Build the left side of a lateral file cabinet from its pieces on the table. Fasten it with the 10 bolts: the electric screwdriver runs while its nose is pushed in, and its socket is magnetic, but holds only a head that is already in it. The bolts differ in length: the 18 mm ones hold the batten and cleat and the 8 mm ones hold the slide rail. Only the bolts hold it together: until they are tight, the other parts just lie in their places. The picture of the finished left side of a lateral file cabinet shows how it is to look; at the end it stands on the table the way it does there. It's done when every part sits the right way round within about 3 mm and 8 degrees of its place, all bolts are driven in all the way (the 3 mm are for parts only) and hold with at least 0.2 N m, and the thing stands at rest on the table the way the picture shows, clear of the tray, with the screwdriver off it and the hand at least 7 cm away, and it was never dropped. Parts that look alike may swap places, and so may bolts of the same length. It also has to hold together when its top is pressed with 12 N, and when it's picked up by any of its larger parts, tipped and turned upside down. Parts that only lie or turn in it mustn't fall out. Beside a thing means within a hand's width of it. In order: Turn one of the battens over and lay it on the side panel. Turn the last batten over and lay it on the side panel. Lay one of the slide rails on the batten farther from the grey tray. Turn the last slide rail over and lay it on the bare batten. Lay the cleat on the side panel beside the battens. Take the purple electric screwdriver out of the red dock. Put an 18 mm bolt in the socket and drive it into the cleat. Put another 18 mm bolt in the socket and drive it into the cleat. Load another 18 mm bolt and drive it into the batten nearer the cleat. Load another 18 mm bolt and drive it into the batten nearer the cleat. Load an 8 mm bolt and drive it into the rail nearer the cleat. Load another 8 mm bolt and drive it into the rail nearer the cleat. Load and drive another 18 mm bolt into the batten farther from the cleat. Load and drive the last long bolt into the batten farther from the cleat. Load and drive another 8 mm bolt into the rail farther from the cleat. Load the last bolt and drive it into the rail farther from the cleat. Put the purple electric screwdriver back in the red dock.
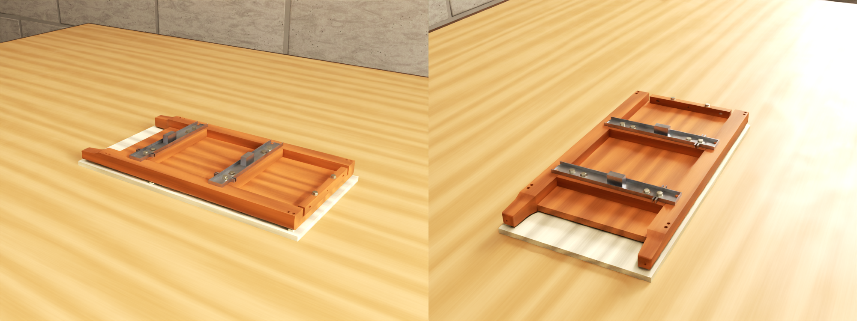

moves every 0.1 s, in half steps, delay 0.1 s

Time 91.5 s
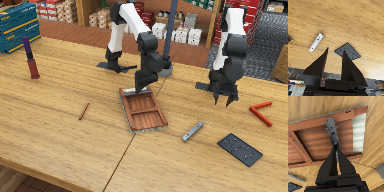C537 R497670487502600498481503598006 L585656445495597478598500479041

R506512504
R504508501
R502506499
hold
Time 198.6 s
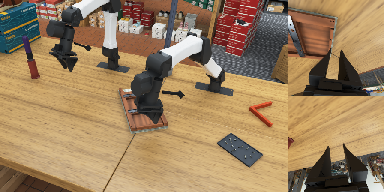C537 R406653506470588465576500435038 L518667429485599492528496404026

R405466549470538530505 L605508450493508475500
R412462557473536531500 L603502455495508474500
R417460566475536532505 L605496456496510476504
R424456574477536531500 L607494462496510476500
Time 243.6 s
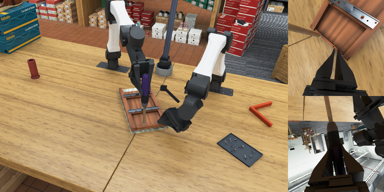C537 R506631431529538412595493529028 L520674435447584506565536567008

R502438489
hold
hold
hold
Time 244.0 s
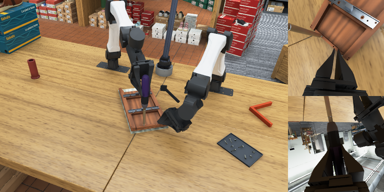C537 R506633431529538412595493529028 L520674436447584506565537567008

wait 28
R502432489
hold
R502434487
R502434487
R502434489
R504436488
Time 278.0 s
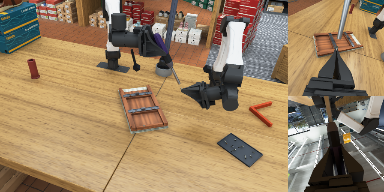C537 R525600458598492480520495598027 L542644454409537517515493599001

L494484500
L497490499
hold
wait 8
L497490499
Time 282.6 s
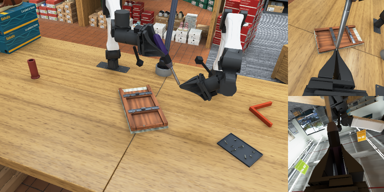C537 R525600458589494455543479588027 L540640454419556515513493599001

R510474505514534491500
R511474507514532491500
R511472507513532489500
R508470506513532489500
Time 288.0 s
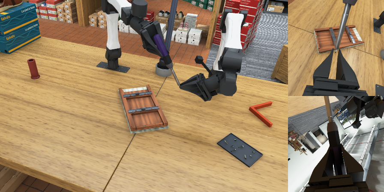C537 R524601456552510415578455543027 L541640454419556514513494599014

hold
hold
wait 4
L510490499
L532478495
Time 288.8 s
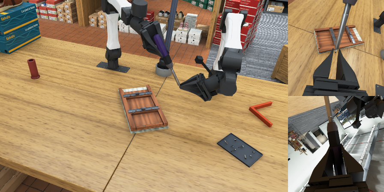C537 R524601456552510415578455543027 L541640454419556514513494599014

R502438493483502493500 L535490492490506495500
R503450473484504502500 L514532491468516482500
R503466450483506512500 L485572493448524472500
R507484432485506522500 L467588484438524469500
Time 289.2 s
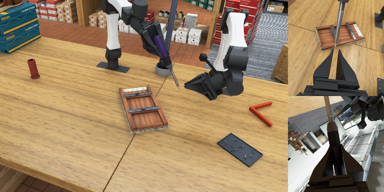C537 R523602454551513415580457541027 L545640453422562513518503598014

R508500423487506530500 L455586480432522471500
R507506419488504532500 L446570473428518477500
R500504423487504530500 L441548470428512483500
R501496436487502524500 L439528471430508489500
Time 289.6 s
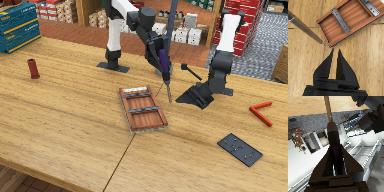C537 R524613441543528414590477538027 L537657449436577492536539585014

R498488452486502514500 L443518478436504493503
R495478468483502506500 L454516485450502497500
R492470477 L468524492466500499493
R490464484 L484538497482500502500
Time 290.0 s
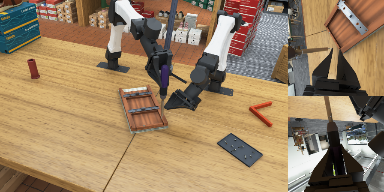C537 R523624434537538415593493537027 L526662444439570462542569560017

R490464489 L496550499494500500500
L499548503
L499534503501500497500
hold
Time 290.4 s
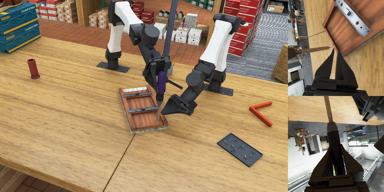C537 R520630433536539415593493537027 L523669443439566456541574554010

L501508502502500499503
hold
L501506502500500500496
hold
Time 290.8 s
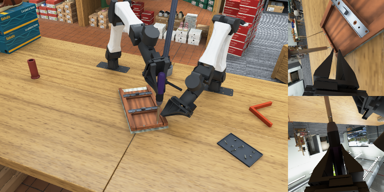C537 R520630433536540415593493536027 L523671443439566457541573554013

hold
hold
L501504502
hold
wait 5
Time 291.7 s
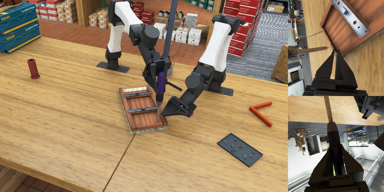C537 R520630433536540415593493536027 L523671444439566457541574554009

hold
hold
hold
hold
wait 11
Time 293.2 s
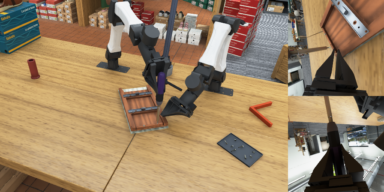C537 R520630433536540415593493536027 L523671444439566457541574554009

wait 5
R504418488
R503414486
R508408482
R512406479
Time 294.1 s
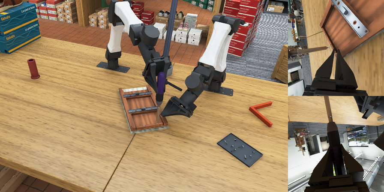C537 R520630433536540416593493536027 L523671444439566457541574554009

R505418479
R495438487
R497448492
hold
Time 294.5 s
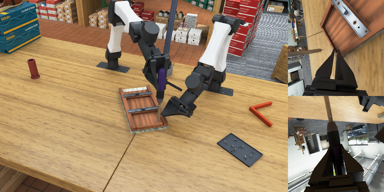C537 R520626432536537415593493537027 L523671444439566457541574554009

hold
hold
hold
hold
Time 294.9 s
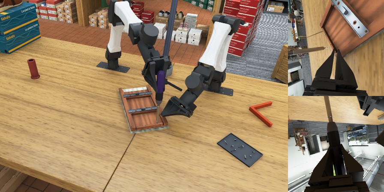C537 R520628433536539415593493536027 L523671444439566457541574554009

hold
hold
hold
hold
hold
hold
hold
L501504502
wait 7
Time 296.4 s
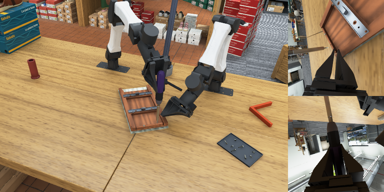C537 R520628433536539415593493536027 L523671444439566457541574554009

hold
hold
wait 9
R501430491
R498434494
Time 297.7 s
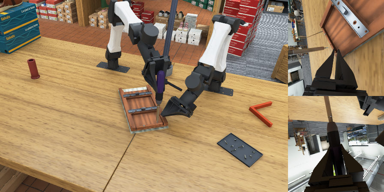C537 R520628433536539415593493536027 L523671444439566457541574554009

R494438496
R494440496
R498438494
R501436491
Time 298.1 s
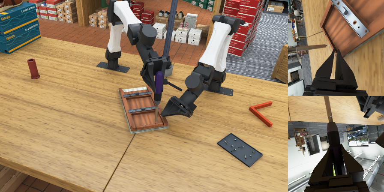C537 R518630434536539415593493536027 L523671444439566457541574554009

R502434489
R504434488
R504436488
R502436489
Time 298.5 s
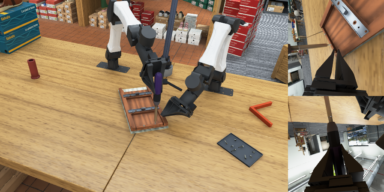C537 R518631434536539415593493536027 L523671444439566457541574554009

R502434489
R502432487
hold
hold
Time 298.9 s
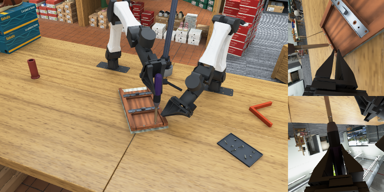C537 R518632434536539415593493537027 L523671444439566457541574554009

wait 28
R504434488 L500506500
R502444489480500492500 L498508501
R494474496490500497500 L498510501
R494504508501498504500 L500512500
R487534517512500509500 L504516505503500497500
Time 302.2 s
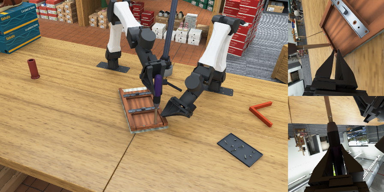C537 R518634434536539416593493537027 L523672443439566457541574554009

R478568529524500513500 L508520510506500494500
R473604544535500519500 L513526512507498491500
R465636557545500524500 L516534520511500490500
R460652565550500527500 L523542522514498486500
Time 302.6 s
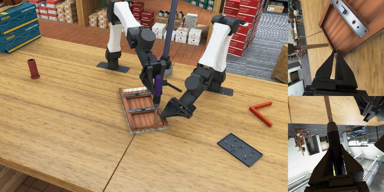C537 R518635435537540416593493537027 L523673444439567457541573554009

R457662571555500529500 L525552527515498482500
R457660571 L530560532518498479500
R457658571 L536566534522498477500
L536568536
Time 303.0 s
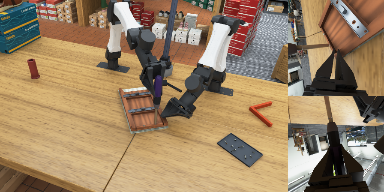C537 R518636435537540416592494538027 L523673444439567457542573554009

hold
R457662571
R459662570
R457662569 L534568537
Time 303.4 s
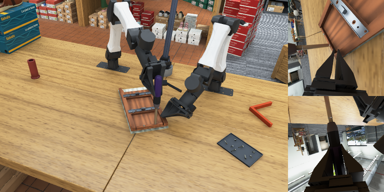C537 R518636435538540416592494538027 L523673443439567457542573554009

hold
hold
R459662570
hold
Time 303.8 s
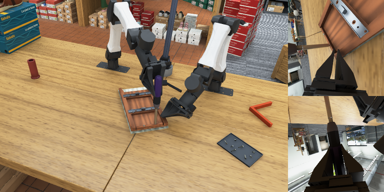C537 R518636435537540416592494538027 L523673443439567457542573554009

hold
hold
hold
R459662570
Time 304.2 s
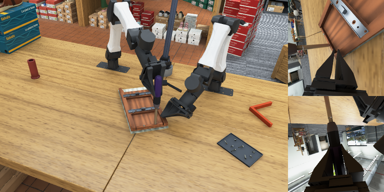C537 R518636435537540416592494538027 L523673443439567457542573554009

hold
R457664569
hold
hold
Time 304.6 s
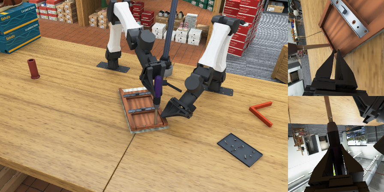C537 R518636435537540416592494538027 L523673443439567457542573554009

hold
hold
hold
R458662568
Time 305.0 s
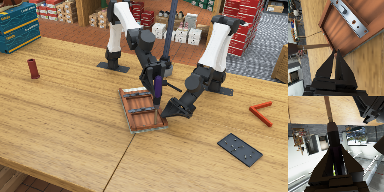C537 R518636435537540416592494538027 L523673443439567457542573554009

hold
hold
R459662570
hold
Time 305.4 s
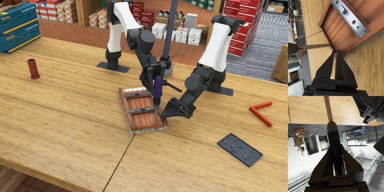C537 R518637435537540416592494538027 L523673443439567457542573554009

R457664569
hold
hold
hold
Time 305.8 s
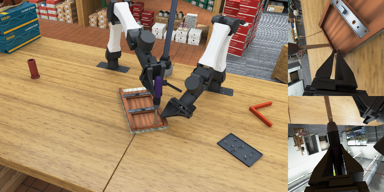C537 R518637435537540416592494538027 L523673443439567457542573554009

hold
R458664568
hold
R459664570
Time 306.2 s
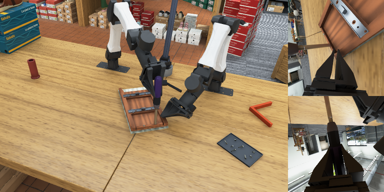C537 R518637435538540416592494538027 L523673443439567457542573554009

hold
hold
hold
hold
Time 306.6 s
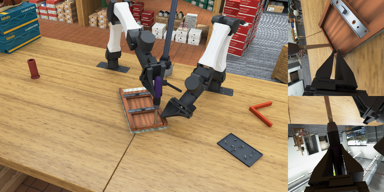C537 R518637435537540416592494538027 L523673443439567457542573554009

hold
hold
hold
hold
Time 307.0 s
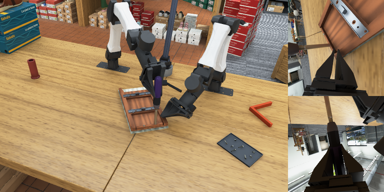C537 R518637435537540416592494538027 L523673443439567457542573554009

R459664570
hold
R457664569
hold
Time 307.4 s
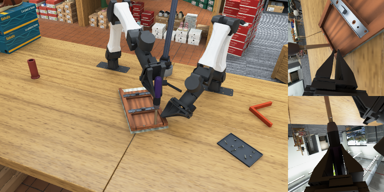C537 R518637435538539416592494538027 L523673443439567457542573554009

R459664570
hold
hold
hold
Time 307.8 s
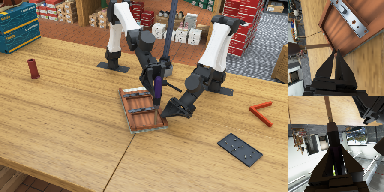C537 R518637435538540416592494538027 L523673443439567457542573554009

R458662568
R461650563552504528500
R463640558549504525500
R461640557549504525500
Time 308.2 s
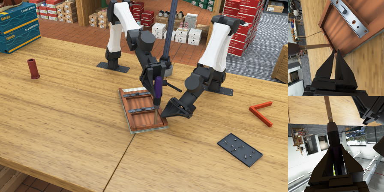C537 R519637435538539416592494539027 L523673443439567457542573554009

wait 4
R466626553544504522500
R473590537534504518500
R478556521523504511500
R484522510511504507500
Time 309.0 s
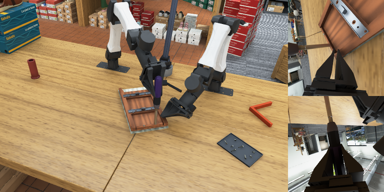C537 R518636435538538416592494538027 L523673443439567457542573554009

R491498503503504503500
R490496501
R486514507508504506500
R482556526521502512500
R471600542536502519500
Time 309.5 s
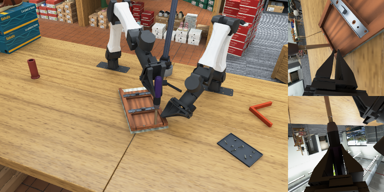C537 R518636435537539416592494538027 L523673443439567457542573554009

R465642563549502525500
R459668574558502530500
R454670574558502530500
R453668572
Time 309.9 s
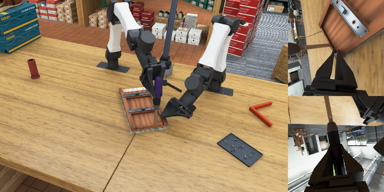C537 R518637435537540416592494538027 L523673443439567457542573554009

hold
R457660571
R458646562554506525500
R461638557549506525500
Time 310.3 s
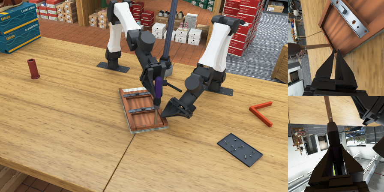C537 R518637435538540416592494539027 L523673443439567457542573554009

R463642558
R461642557
hold
R463642558549504525500
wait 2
R464634553547504524500
R470600541536504519500
R476560523523504511500
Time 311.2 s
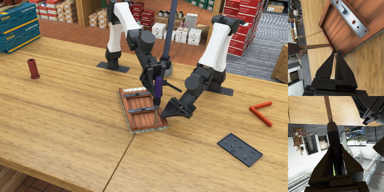C537 R518636435538539416592494539027 L523673443439567457542573554009

R483516506510504505500
R491470493495504498500
R496426484482504492500
R503386478469504485500
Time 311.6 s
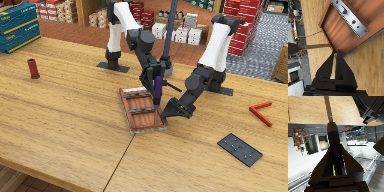C537 R518635435538538416592494539027 L523673443439567457542573554009

R505352473459504481500
R506324470451504477500
R508300469446502473500
R506284468441502472500
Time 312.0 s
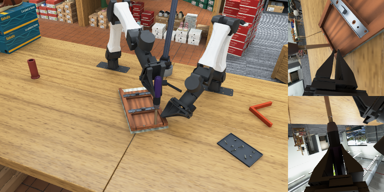C537 R518634434537537415592493538027 L523673443439567457542573554009

R510296475449502476500
R503348490469502485500
R496398499485502493500
R498428507493500498500
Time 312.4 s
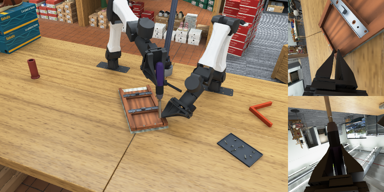C537 R519619431538526411592493538027 L523673443439567457542573554009

R495442504496500499500
R497446499495500498500
R504446494490500495500
hold
